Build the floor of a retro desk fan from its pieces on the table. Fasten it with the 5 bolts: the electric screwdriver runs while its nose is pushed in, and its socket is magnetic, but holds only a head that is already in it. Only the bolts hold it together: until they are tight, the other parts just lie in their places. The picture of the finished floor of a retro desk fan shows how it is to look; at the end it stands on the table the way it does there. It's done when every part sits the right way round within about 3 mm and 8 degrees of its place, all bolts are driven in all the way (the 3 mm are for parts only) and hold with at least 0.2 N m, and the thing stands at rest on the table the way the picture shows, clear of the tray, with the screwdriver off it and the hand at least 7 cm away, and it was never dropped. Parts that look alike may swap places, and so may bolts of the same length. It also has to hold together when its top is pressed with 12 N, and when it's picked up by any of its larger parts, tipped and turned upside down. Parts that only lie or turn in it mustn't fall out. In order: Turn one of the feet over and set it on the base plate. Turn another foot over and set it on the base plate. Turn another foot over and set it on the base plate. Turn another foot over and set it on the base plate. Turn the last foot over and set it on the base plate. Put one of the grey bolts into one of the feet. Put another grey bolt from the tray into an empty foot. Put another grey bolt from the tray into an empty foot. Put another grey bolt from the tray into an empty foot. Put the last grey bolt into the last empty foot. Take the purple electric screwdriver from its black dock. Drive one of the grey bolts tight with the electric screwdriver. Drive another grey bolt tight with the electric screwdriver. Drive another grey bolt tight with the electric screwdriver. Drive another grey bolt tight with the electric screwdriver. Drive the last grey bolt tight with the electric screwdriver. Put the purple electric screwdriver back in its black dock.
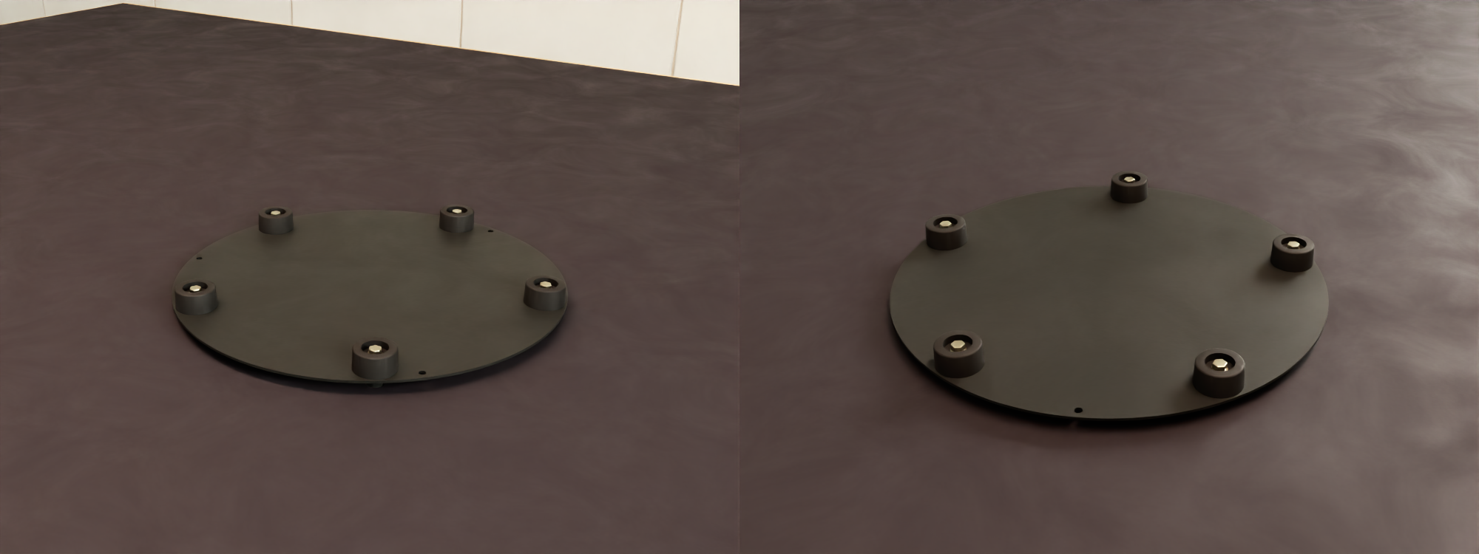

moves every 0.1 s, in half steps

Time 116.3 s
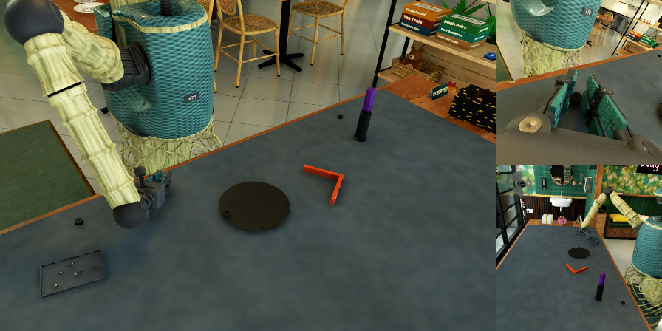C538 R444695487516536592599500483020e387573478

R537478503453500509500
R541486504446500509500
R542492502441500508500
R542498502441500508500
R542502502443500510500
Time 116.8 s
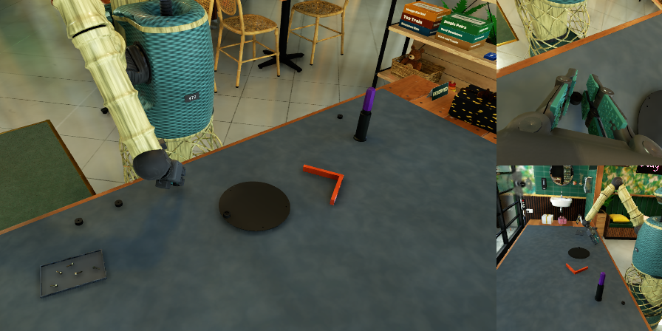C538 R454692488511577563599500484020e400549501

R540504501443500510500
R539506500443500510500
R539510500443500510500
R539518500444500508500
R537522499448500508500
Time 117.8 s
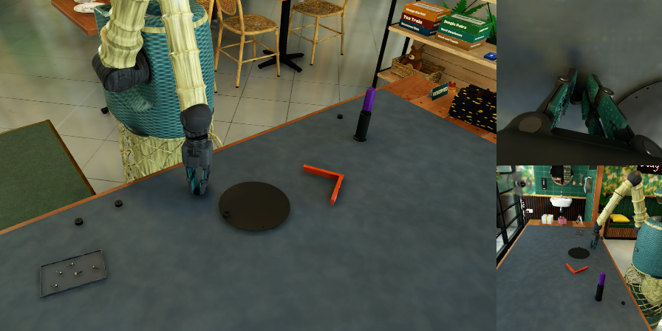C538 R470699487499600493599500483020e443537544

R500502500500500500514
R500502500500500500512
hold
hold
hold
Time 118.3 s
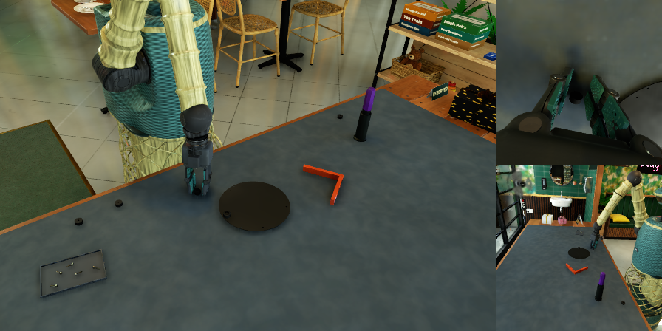C538 R470700487499600493599500484032e443538544

hold
hold
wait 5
R500498500506500499500
R500494500514500497500
R499492497527500496500
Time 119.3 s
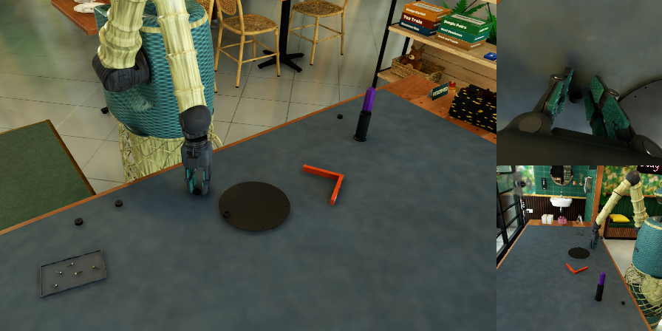C538 R470699487500600498599500484032e440537541

R499492494539500495500
R498490492549500492500
R497488491556500489500
R497490491557500490500
R500494490557500490500
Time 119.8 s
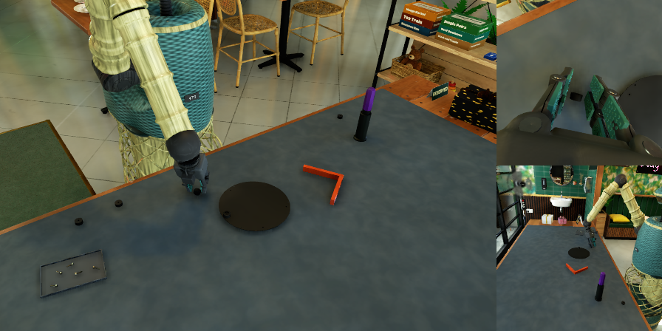C538 R469696485508588546599500484032e418545511

R501494488557500490500
R499494487560500490500
R499498487560500490500
R497502486557500490500
R498504489557502490500
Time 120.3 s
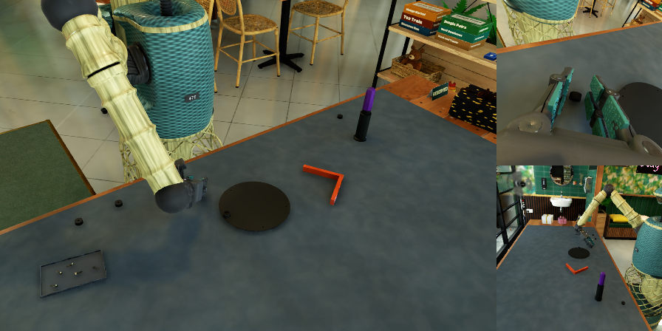C538 R469695481514551585599500484032e406568483

R500504490554500491500
R498506492546500493500
R499504494533500494500
R498502499519500496500
R502500501508502498500
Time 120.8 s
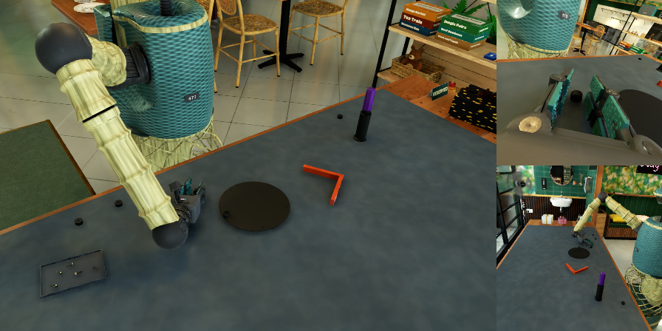C538 R468696479516522596599500484032e402587469

hold
hold
hold
hold
R500500500
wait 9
R502500501500500500481
hold
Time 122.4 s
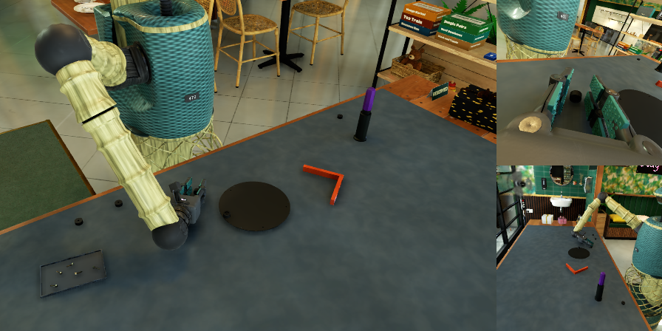C538 R468696479517521596599500483032e402588469

hold
hold
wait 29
R500496500
R500492500500498500500
R503486502494496501500
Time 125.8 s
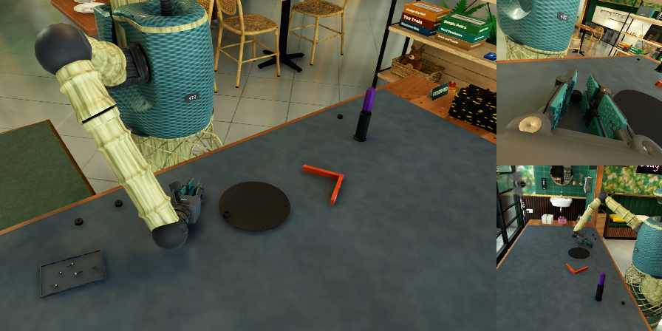C538 R468696479516521596599500484020e402587469

R510478507484492502500
R519476511473488504500
R527478514461482505500
R533482515450478502500
R535486519444474501500
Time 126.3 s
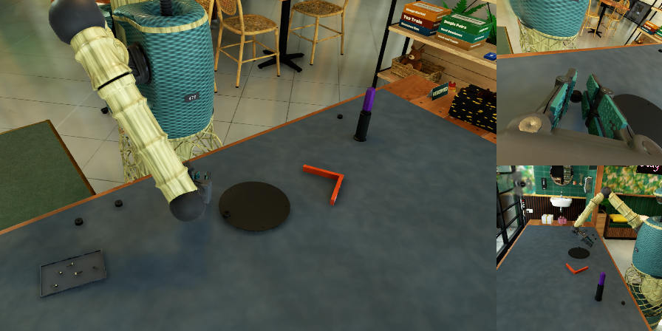C538 R474690482503548587600499497020e411571481

R533492520441474498500
R532496517440474496500
R530498516441474491500
R529500517442474490500
R529504517441474487500
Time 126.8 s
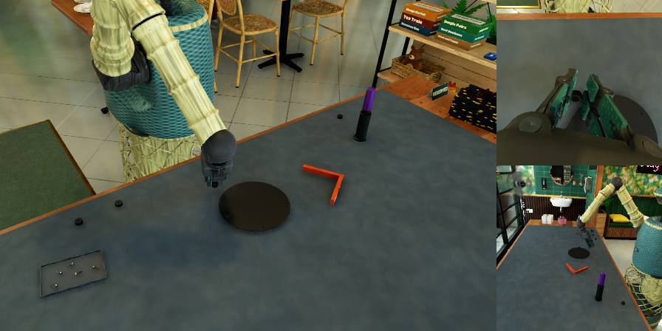C538 R483690487489587547597499523020e425549508

R528506516442472482500
R525510512445474482500
R524516511447476479500
R522518510454478479500
R516518508466482482500
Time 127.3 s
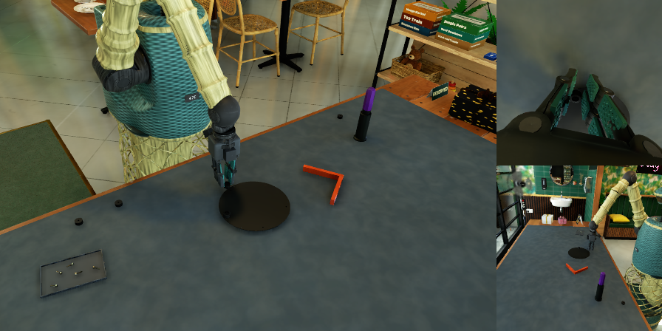C538 R490694490501600497589500546020e435538535

R511518505477488487500
R506516502488494492500
R502510501495498497500
hold
hold
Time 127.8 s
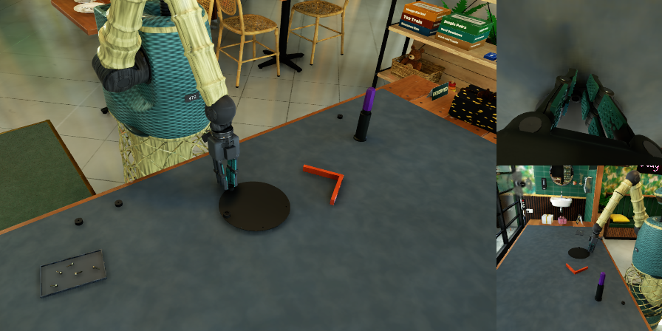C538 R491697490508599486586500551020e440537541

hold
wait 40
R501504498
R501506498
R501508498
R502506501
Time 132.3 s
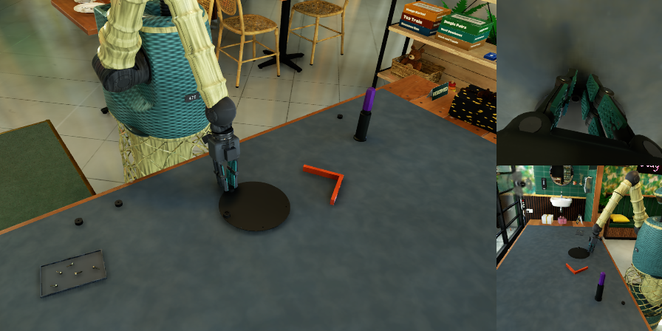C538 R491698490508599486586500551020e441538540

hold
R500502500500500500514
R500500500500500500513
hold
hold
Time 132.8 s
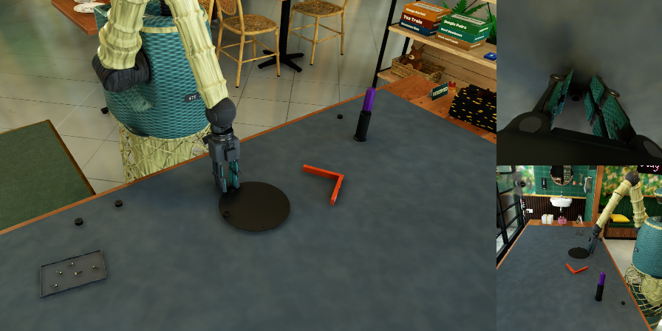C538 R491698490508599486586500551033e441538540

hold
hold
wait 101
R500496500
R497488501502500501500
R487478498507498504500
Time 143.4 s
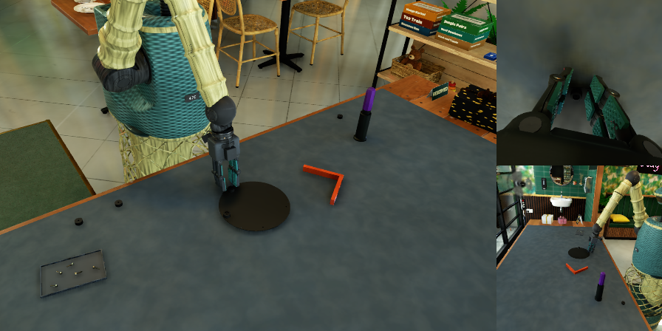C538 R491697490507599487586500551033e440538540

R474472492512494508500
R454466486519492511500
R436462483529488517500
R421464481535484524500
R412472477537484530500
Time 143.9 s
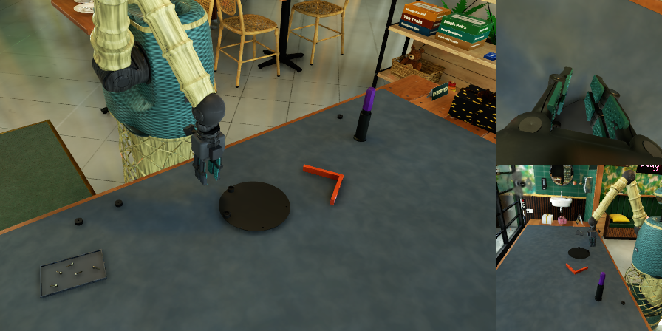C538 R474687486492599511580500560033e420536527

R409478474538482533500e456528429
R407484473540482534500
R403490473539482536500
R404494474537482537500
R407500473535482541500
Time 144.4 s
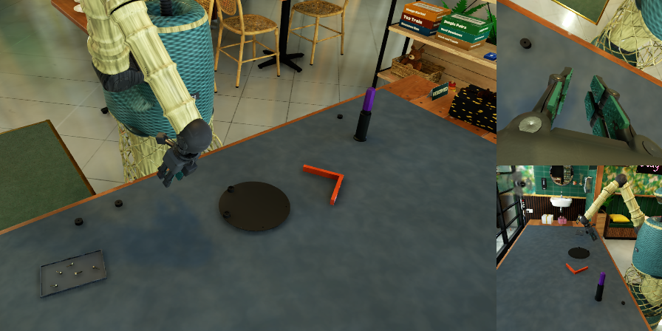C538 R448683479458582540569499573033e413545510

R409508470534482542500
R411514471532480541500
R411516474531480540500e548558448
R415520476528482541500
R420526475525482541500
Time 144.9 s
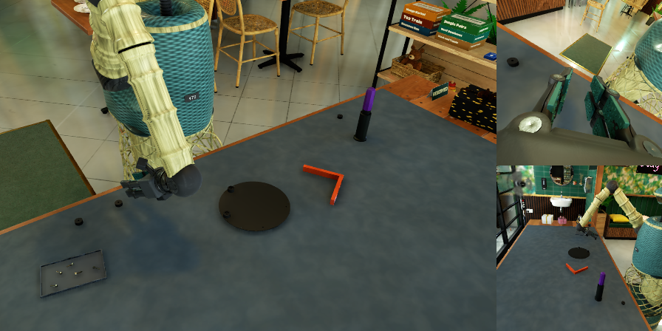C538 R424688471427547550556499583033e424559496

R434528480520484535500
R451526486515488527500
R470520494509492518500e523538477
R485514497
R493506500501498503500
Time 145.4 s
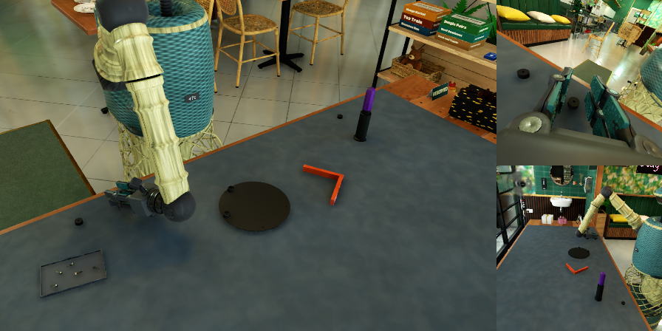C538 R414693468417528548550500587033e432571489

hold
R502500501
hold
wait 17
R500502500
R499506502
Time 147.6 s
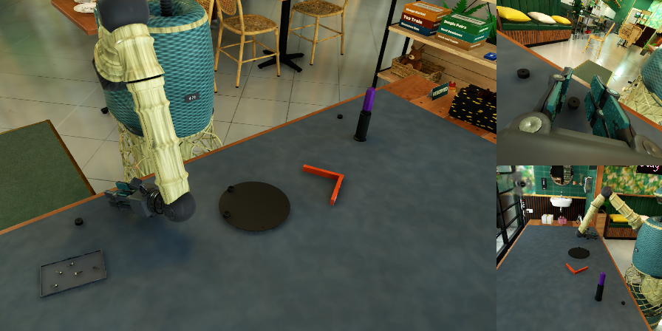C538 R414694468416528547549500587033e433571488

R499512502
R501516503
R502516501
R502512501
R500506500
